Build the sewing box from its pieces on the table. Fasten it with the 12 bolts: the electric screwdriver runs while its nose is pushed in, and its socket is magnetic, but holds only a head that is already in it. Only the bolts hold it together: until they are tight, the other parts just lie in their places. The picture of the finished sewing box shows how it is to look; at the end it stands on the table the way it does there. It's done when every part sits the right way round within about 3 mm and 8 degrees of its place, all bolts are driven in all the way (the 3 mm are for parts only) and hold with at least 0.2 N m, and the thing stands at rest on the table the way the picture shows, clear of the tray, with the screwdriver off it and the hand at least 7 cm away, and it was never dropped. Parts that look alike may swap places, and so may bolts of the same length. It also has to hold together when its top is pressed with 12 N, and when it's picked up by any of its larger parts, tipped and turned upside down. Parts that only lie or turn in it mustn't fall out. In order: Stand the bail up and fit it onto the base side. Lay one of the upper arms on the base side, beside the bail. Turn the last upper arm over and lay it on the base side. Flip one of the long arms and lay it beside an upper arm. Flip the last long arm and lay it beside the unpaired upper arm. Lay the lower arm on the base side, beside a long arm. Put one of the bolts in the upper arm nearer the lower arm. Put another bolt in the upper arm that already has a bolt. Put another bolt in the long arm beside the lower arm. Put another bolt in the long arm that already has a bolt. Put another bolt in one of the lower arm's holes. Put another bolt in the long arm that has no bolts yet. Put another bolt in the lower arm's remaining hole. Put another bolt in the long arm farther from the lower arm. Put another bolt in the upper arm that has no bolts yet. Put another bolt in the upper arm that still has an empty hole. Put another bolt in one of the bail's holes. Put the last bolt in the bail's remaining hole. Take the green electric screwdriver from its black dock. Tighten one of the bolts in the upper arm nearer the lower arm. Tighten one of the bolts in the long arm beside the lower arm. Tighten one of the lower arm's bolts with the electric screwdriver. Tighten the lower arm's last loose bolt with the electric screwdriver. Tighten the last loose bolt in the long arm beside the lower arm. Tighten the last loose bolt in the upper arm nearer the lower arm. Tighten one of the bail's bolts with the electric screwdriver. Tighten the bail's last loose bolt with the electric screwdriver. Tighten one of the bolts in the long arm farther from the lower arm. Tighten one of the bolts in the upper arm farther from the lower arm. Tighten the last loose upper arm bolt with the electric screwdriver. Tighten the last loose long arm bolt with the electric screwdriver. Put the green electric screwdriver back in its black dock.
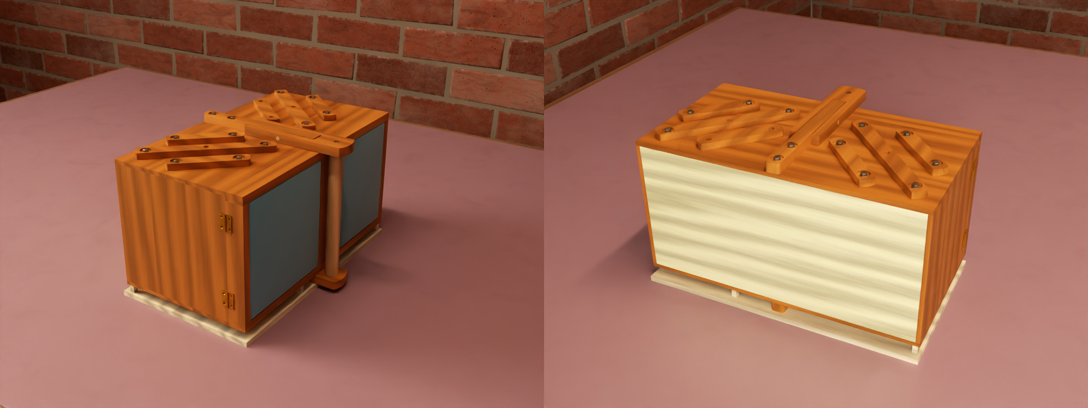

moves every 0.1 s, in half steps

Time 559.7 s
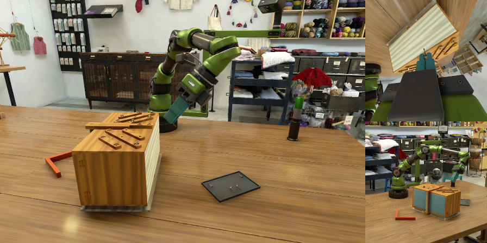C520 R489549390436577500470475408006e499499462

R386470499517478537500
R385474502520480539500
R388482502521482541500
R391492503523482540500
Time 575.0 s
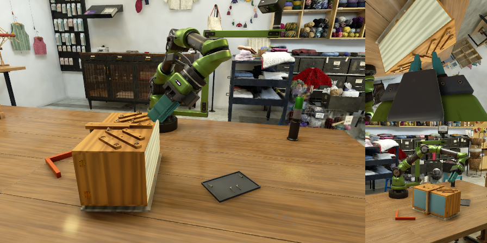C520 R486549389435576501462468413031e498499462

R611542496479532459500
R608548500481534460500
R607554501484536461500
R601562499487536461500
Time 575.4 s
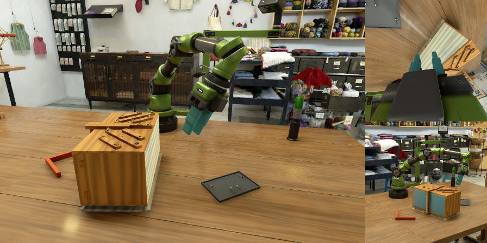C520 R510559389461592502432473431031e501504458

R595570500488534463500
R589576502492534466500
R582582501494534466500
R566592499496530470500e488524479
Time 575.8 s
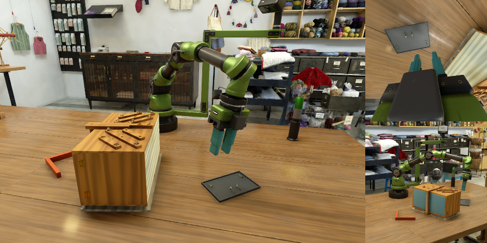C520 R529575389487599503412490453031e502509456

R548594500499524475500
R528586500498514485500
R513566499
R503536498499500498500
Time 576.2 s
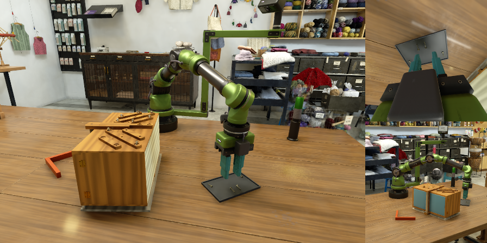C520 R537591389499600503407500464031e500514452

R500512500
hold
hold
hold
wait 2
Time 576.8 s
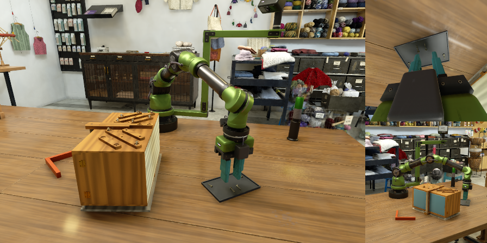C520 R537594389499600503407500463031e500515452

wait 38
R500502500500500500480
R500506500
R498510501
R497514499
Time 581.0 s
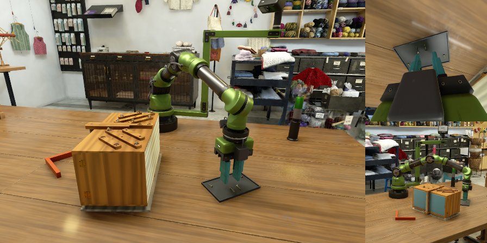C520 R536595389499600503407500463024e500515452

R497516499500498500500
R500520500
R500520500500498500500
R500518500
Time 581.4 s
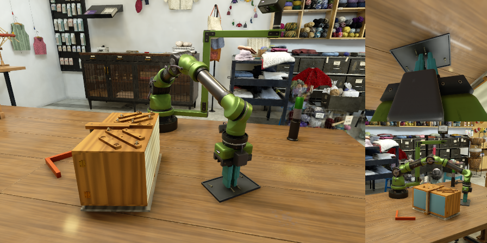C520 R536599389499600503407500462011e500517451

R500514500
R500510500
R500506500
hold
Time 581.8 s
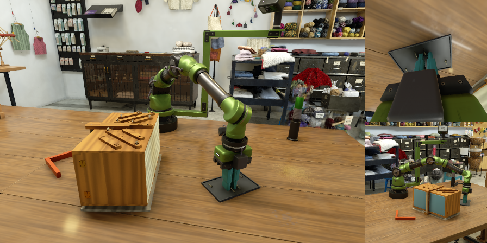C520 R536601389499600503407500462011e500518450

R500502500
R500502500500500500489
hold
hold
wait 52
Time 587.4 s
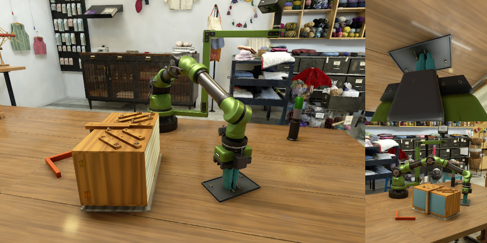C520 R536601389499600503407500462006e500518450

R497482499
R496452498
R487422494499494505500
R474406492495484512500
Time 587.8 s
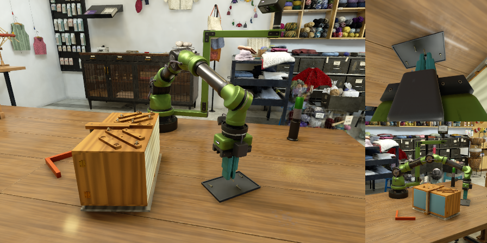C520 R534589388496600502409497459006e500514452

R458402487495472519500
R444406484494464526500
R433412481495460531500
R426418480497458534500
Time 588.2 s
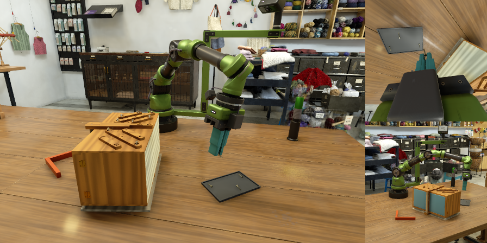C520 R522569384478597494426479437006e500507456

R422428478500458537500
R420436477501458538500
R419444475504458539500
R419450475507460540500
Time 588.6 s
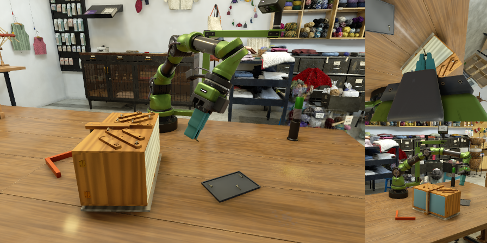C520 R504556379454588485457464417006e499503459

R419458475510462541500
R419462475511462542500
R419466475513464543500
R420470477516466544500
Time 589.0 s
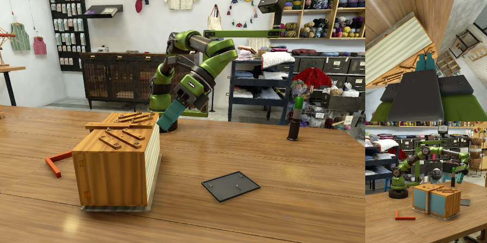C520 R487548374434572477493464407006e498501460

R420476477517468546500
R422482478519470545500
R426488480521474544500
R432496482521478544500
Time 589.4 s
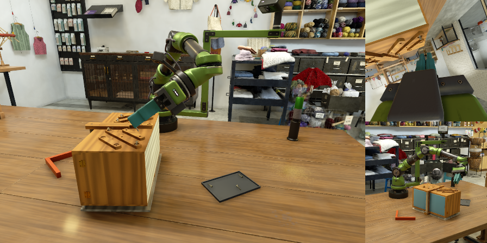C520 R470545370419551471523481404006e497500460

R443506485519482540500
R455512489517486534500
R468518493513490522500
R479524496506496510500
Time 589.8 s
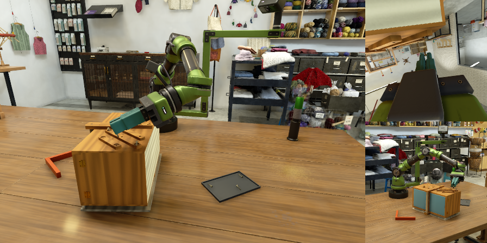C520 R461548367413537468534498406006e497502459

R487520498500498504500
R496510500
R500502500500500500500
hold
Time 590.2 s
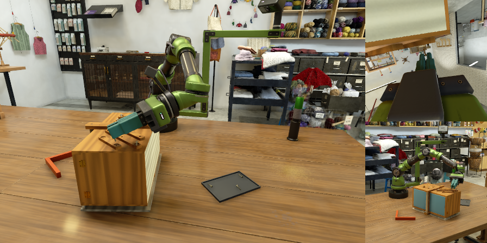C520 R460550367412536467535499406006e497503458

hold
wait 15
R501502502
R501510502
R503514501
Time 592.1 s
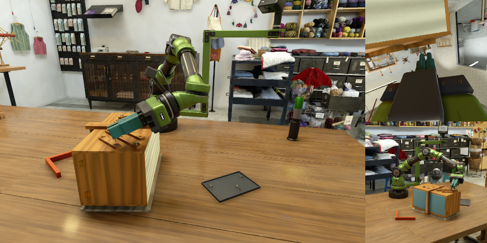C520 R460551368412536467535499406006e497503458

R503512501
R500508500
hold
R497502499
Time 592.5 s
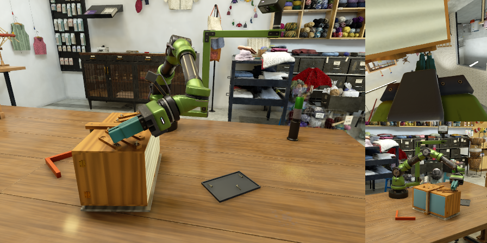C520 R461553368412536467535499406006e498504458

R497502499
R497502499
R497502499
R497504499
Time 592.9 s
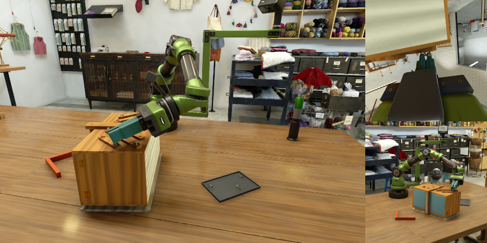C520 R460553367413536467535498406006e498504457

R498504501
hold
R500502500
hold
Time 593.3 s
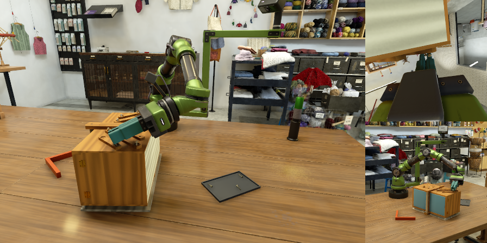C520 R460553367413536467535498406006e498504457

hold
hold
hold
hold
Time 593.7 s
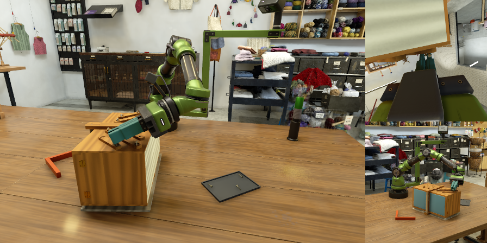C520 R460553367412535467534498406006e498504457

hold
hold
hold
hold
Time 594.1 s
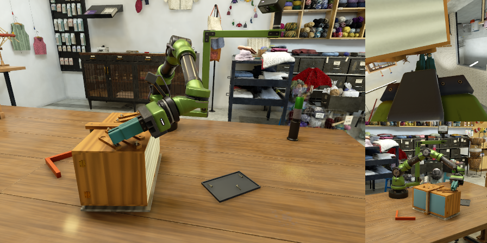C520 R460553367412535467534499406006e498504457

hold
hold
hold
hold
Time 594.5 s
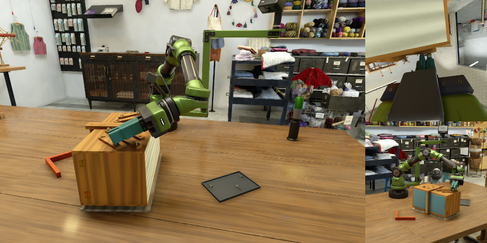C520 R460553367412535467534499406006e498504457

hold
hold
hold
hold
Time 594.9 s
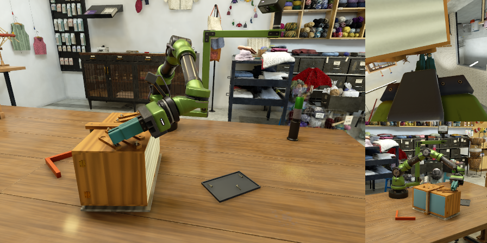C520 R460553367412535467534499406006e498504457

hold
hold
hold
hold
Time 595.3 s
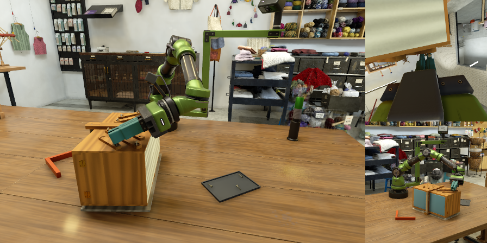C520 R460553367412535467534499406006e498504457

hold
hold
hold
hold
